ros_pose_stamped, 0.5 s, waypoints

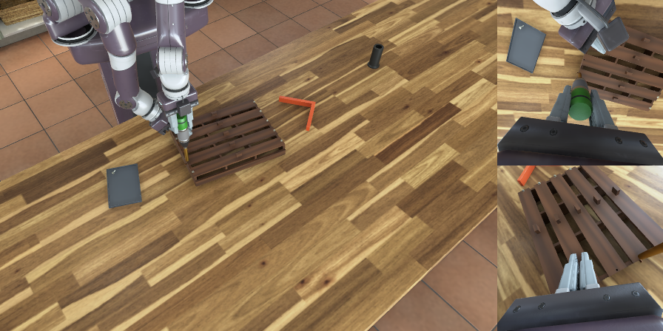R 318 6 61, 29 61 -74, 91 -42 1, 8. L 413 -40 199, -4 0 -100, -1 100 0, 33. Base. Camera 1205 -315 1022, -54 34 -77, 52 85 1
right_pose: {position: {x: 0.3176, y: 0.0063, z: 0.0612}, orientation: {x: -0.785, y: -0.503, z: -0.307, w: 0.191}}
right_gripper: {position: 0.0081}
left_pose: {position: {x: 0.4131, y: -0.0401, z: 0.1985}, orientation: {x: 0.003, y: -1.000, z: 0.000, w: 0.019}}
left_gripper: {position: 0.0332}
base: {forward: 0.0000, left: 0.0000, turn_left: 0.000}

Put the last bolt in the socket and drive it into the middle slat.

right_pose: {position: {x: 0.3172, y: 0.0070, z: 0.0585}, orientation: {x: -0.786, y: -0.503, z: -0.304, w: 0.191}}
right_gripper: {position: 0.0091}
left_pose: {position: {x: 0.4128, y: -0.0407, z: 0.2104}, orientation: {x: 0.003, y: -1.000, z: 0.002, w: 0.017}}
left_gripper: {position: 0.0000}
base: {forward: 0.0000, left: -0.0001, turn_left: 0.000}
